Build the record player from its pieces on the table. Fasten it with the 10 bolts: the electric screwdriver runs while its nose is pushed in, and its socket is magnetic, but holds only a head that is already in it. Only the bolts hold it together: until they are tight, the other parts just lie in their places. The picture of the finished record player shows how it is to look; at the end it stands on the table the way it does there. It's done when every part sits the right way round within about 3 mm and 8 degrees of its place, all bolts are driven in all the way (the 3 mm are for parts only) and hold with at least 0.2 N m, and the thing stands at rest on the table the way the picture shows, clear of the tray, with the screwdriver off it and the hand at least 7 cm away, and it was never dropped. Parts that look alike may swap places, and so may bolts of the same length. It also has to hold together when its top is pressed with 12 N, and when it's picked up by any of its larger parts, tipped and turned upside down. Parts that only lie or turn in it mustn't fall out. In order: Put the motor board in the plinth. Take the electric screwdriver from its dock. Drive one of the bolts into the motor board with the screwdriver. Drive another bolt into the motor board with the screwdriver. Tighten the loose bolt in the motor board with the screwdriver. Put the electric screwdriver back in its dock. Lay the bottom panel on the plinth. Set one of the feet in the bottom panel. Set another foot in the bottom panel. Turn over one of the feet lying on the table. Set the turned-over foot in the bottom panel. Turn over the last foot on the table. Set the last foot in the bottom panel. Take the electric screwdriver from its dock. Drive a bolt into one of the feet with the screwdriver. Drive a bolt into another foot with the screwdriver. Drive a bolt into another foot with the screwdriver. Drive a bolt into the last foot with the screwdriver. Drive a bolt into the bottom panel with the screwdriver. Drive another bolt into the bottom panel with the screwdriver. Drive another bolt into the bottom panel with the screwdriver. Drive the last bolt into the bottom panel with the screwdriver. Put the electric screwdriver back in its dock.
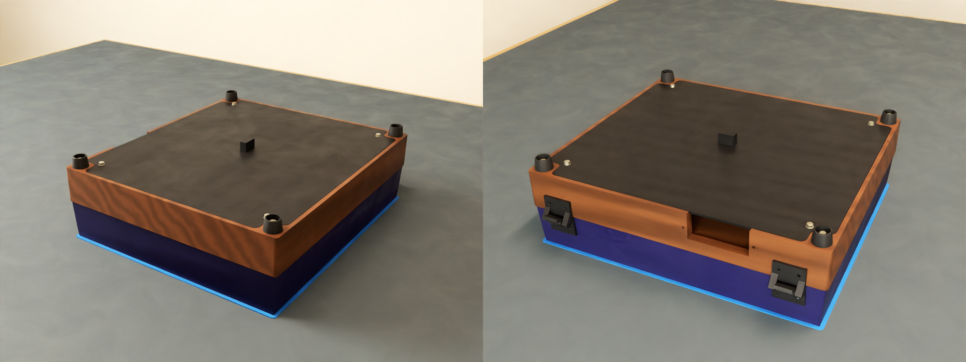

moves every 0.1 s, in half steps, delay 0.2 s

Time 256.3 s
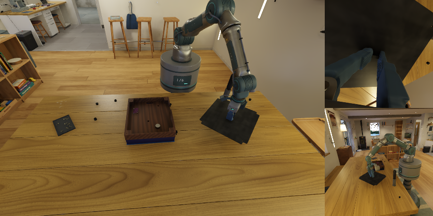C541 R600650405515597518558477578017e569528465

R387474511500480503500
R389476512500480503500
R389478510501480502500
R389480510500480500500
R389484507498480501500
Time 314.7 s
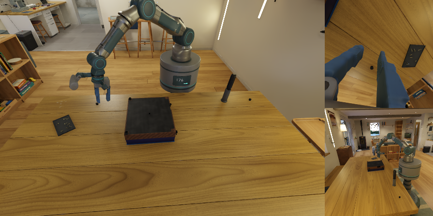C541 R406649432484598491413481454039e477532490

R440540576501514502500
R446540571500512500500
R456536561500510503500
R468526544500508503500
R482516529
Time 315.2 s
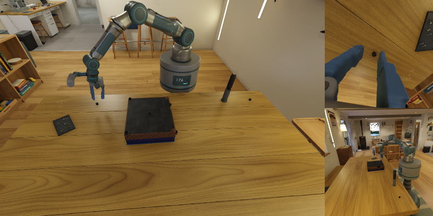C541 R389660453483598494408482466039e465541499

R493506513
hold
hold
R501496502
hold
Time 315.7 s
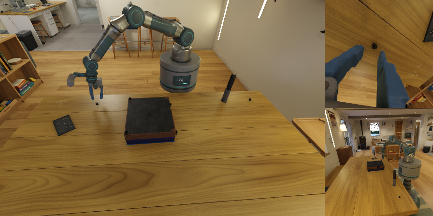C541 R385664458482598494407481468039e463543500

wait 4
R503498500500500500482
R504504495
R506512488
R508524481
R507532477
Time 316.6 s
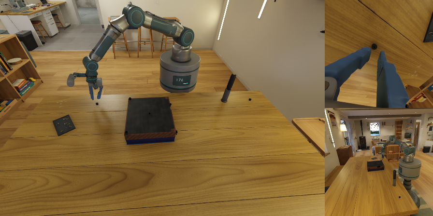C541 R385664457482598494407481468022e463544500

R507534482
R504530492
R502520499
R503514500
hold
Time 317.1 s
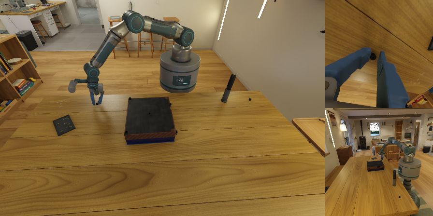C541 R386673452482598495407481468021e462550496

hold
hold
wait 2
R501498502
R501500502
R501502502
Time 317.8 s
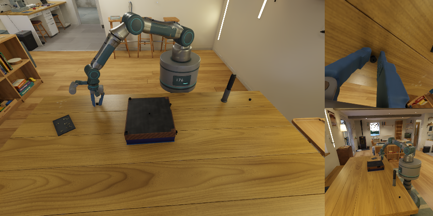C541 R386675452482598494407481468021e462552496

R502504503
R502504503
R502504503
R501502502
R501496502
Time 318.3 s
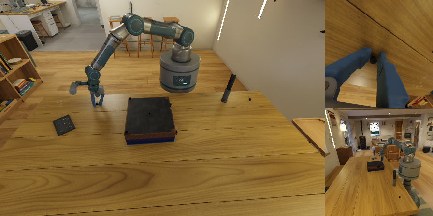C541 R386676452482598494407481468021e461553496

hold
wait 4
R501498502500500500490
hold
R504498502
hold
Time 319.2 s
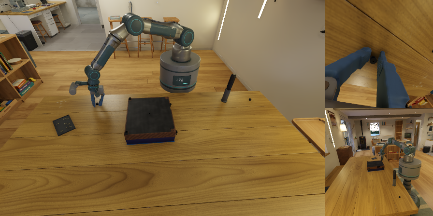C541 R386676452482598495407481468021e461553496

hold
hold
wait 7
R504496502496500498500
R504492502492498496500
R501488502484498492500
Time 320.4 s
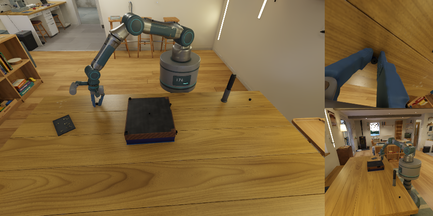C541 R387676452482598494407481469017e461553496

R500484500474500489500
R501486502467500487500
R503486500465500487500
R503490500463498485500
R500490500463498485500
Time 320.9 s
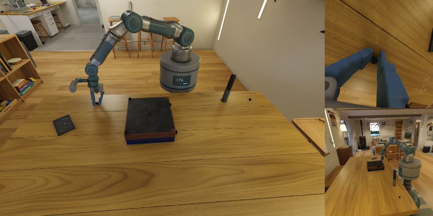C541 R387674452490597476406483471017e459551501

R498492501463498485500
R500490503465500487500
R502490503465498487500
R501490502463498485500
R501492502463498485500
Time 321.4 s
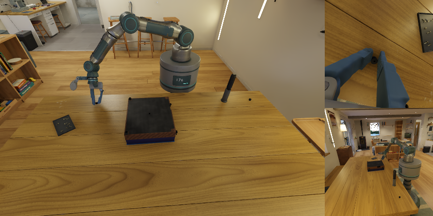C541 R387673452502585448404487475017e453554511

R500494503463498485500
R501494504465498487500
R502496503465498487500
R502496503465498487500
R502498503465498487500
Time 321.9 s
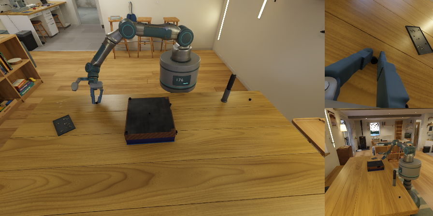C541 R387672452514562423403492476017e447568521

R502500503470498487500
R502500503477500490514
R502498503486500495505
hold
hold
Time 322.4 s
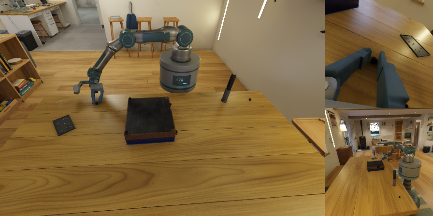C541 R387672453520542412403496476030e445582526

hold
hold
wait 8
R501496502500500500510
R499494498
R497492500
